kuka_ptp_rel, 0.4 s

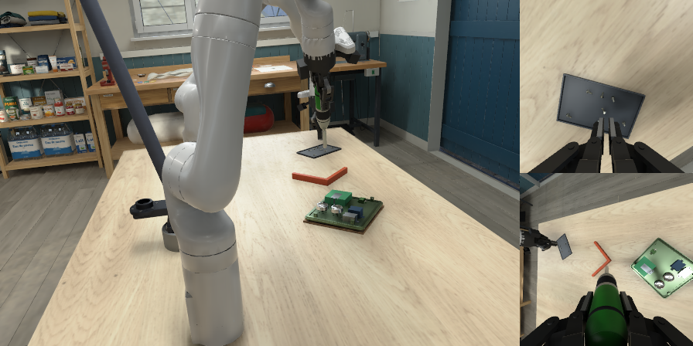R joints 30 18 -23 96 -3 41 -49, 386 110 1059, 17 45 -88, 4 -89 -45, 37. L joints -21 46 17 86 -19 53 -88, 522 587 830, 0 -6 -100, 73 68 -4, 6. Camera 71 -945 1265, 12 93 -34, 99 -16 -7

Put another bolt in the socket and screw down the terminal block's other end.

R: GRIP(28.3)
L: PTP_REL {A1 1.88, A2 2.52, A3 3.26, A4 -0.35, A5 -1.73, A6 -2.14, A7 -8.06}
L: GRIP(8.6)
